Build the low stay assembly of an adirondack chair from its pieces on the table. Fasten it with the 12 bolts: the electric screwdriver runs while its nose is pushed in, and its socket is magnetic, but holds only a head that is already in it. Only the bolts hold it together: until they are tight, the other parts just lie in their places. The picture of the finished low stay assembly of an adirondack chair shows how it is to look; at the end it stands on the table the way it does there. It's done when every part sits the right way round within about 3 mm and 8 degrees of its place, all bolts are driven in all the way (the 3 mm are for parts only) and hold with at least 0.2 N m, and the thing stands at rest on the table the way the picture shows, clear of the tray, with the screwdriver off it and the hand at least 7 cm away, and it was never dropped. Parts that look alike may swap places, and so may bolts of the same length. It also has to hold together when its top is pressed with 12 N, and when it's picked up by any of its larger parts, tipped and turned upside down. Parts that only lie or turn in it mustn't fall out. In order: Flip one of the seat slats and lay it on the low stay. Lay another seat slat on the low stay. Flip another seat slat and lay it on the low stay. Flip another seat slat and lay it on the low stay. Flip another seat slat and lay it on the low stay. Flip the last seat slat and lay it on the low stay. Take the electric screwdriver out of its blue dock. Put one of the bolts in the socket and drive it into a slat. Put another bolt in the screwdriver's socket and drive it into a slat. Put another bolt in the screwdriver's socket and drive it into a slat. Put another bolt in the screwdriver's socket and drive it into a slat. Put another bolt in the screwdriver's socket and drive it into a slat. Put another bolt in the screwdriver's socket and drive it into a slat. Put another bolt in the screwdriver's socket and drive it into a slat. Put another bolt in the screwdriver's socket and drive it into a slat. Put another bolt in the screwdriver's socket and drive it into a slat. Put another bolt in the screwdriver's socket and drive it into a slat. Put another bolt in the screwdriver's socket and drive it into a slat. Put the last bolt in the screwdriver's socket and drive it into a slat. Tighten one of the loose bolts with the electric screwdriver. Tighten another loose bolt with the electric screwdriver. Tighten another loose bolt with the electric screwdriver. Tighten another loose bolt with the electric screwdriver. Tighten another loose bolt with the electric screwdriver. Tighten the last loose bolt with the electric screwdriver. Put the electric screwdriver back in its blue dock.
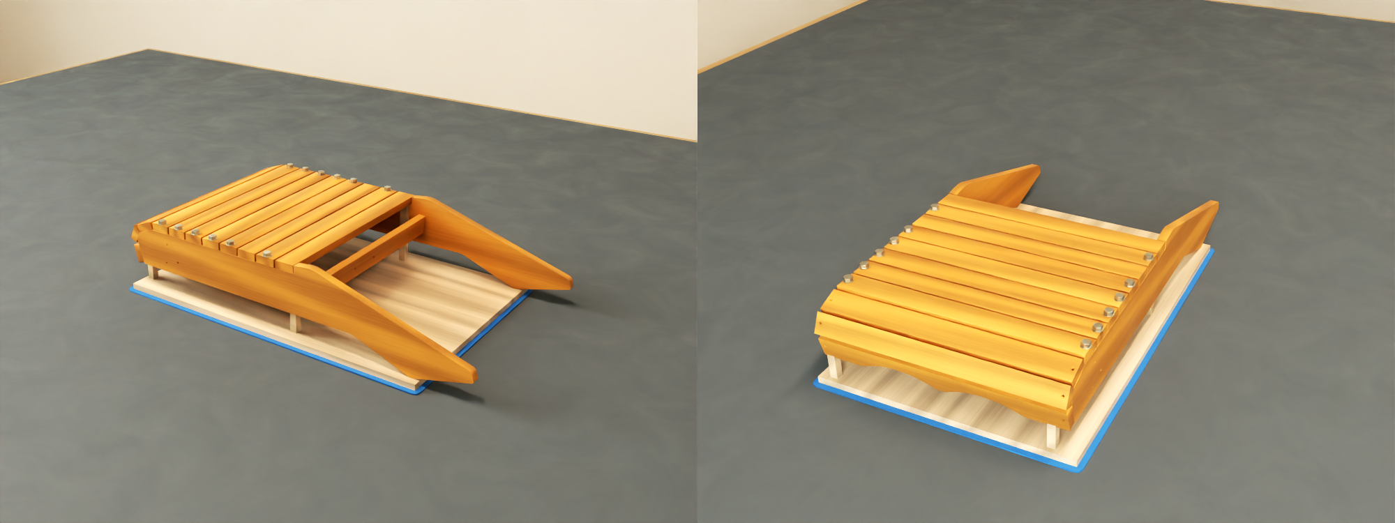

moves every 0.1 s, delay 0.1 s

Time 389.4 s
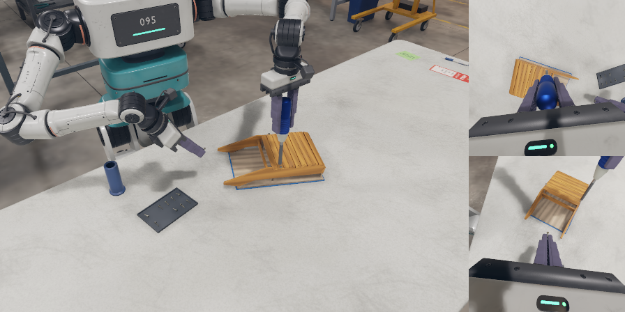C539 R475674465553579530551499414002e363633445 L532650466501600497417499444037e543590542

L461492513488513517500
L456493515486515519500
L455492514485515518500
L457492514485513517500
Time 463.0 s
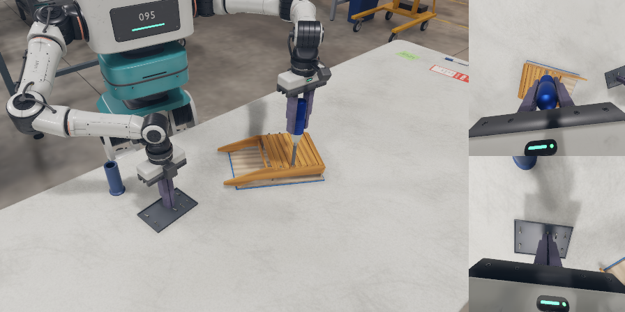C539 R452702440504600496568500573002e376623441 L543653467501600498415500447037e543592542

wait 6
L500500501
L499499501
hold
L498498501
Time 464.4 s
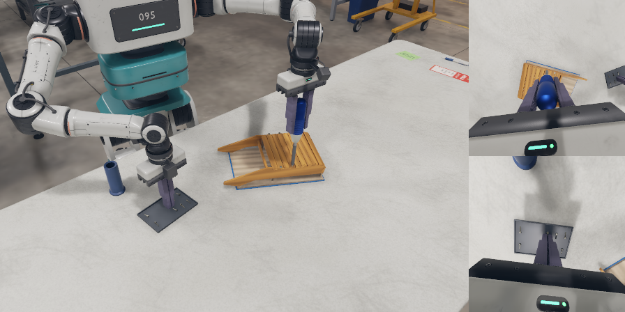C539 R452702440504600496568500573002e376623441 L543653467501600498415500447037e543592542

L500499500
hold
hold
hold
hold
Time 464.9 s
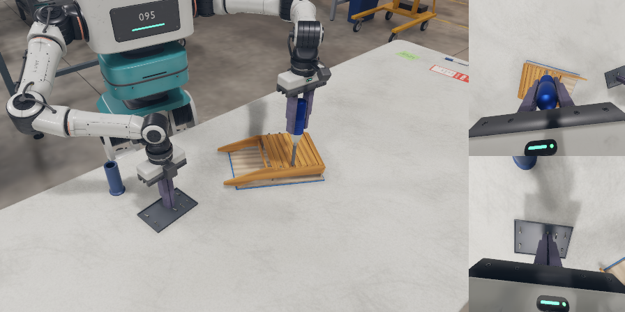C539 R452702440504600496568500573002e376623441 L543653467501600498415500447037e543592542

hold
hold
hold
hold
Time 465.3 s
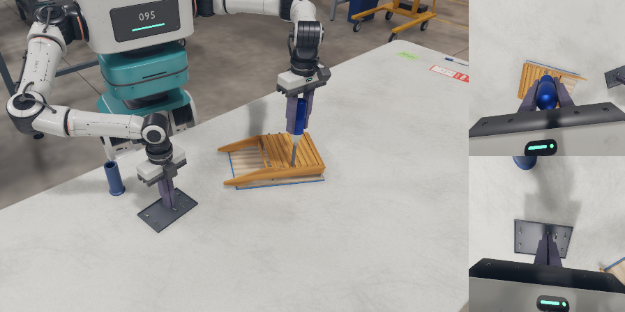C539 R452702440504600496568500573002e376623441 L543653467501600498415500447037e543592542

L500500500
hold
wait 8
R500492500500502499500 L500502500
R501483502500504498500 L500504500
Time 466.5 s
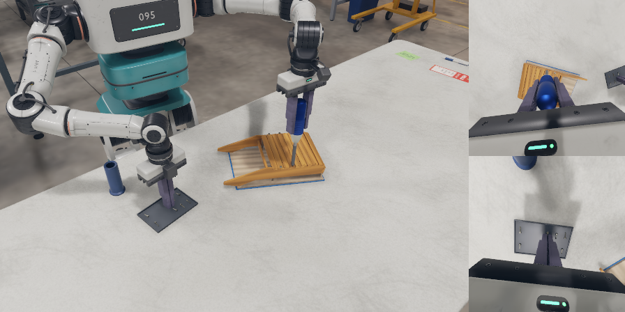C539 R452700440505600496569500572002e375622441 L543654467501600498415500447037e543592542

R505480506503512496500 L500505500
R510483510506522494500 L500505500
R512486513509528492500
R513488515510530492500
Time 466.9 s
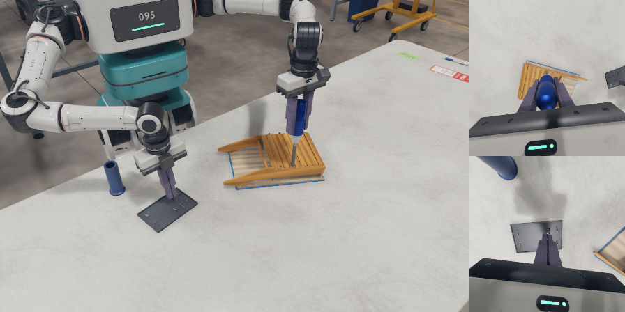C539 R456692444513599501586488549002e372622441 L543654467501600498415500447037e543592542

R512489516511530493500
R513490516512530493500
R513489516513529494500
R514487516515529494500
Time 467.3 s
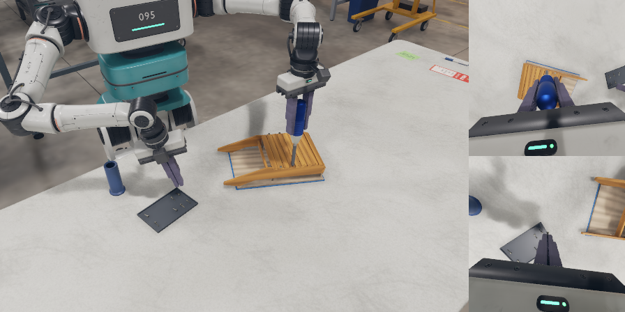C539 R461687450525596510597474503002e368625442 L543654467501600498415500447037e543592542

R514487515516529495500
R514488514516528496500
R513488515517527497500
R512488516519527497500
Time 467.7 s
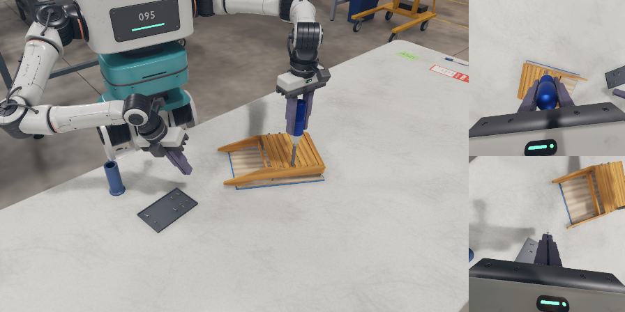C539 R466682456536592518588473461002e366627443 L543654467501600498415500447037e543592542

R512487515519526497500
R512487515519524498500
R510488513517521499500
R507491510515517500500
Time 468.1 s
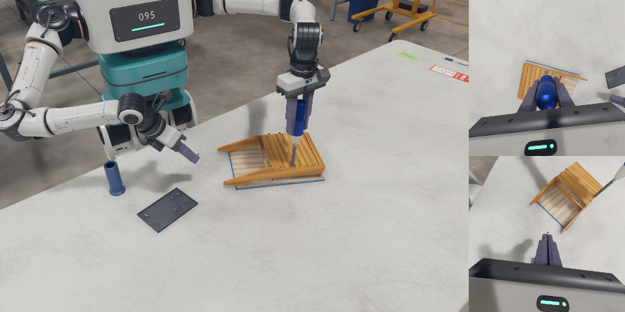C539 R471677463547584527565488425002e363631445 L543654467501600498415500447037e543592542

R505494507511511500500 L500502500
R504496505507507500500 L500500500
R502498503504504500500 L500499500
hold
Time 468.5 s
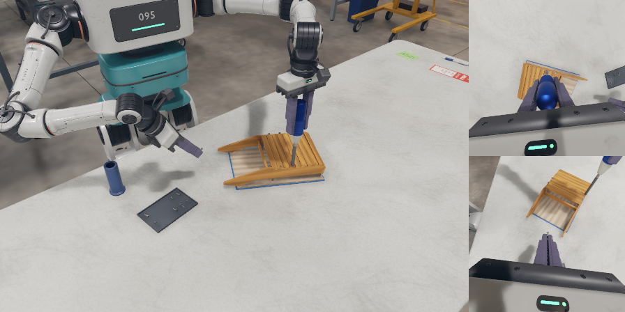C539 R473674466552579532552500415002e362633446 L543654467501600498415500447037e543592542

L500500500
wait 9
L501502500
L501504500
L501505500
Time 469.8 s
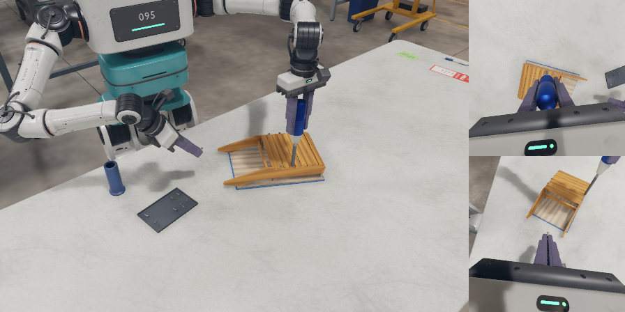C539 R473674466552579532552500415002e361633447 L543654467501600498415500447037e543592542

L501505500
hold
hold
hold
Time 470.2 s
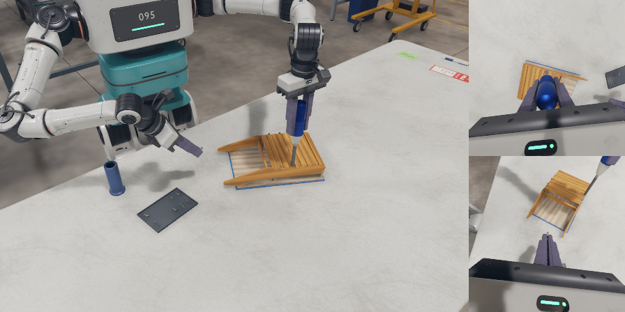C539 R473674466552579532552500415002e361633447 L543655467501600498415500447037e543593542

L501504500
hold
hold
hold
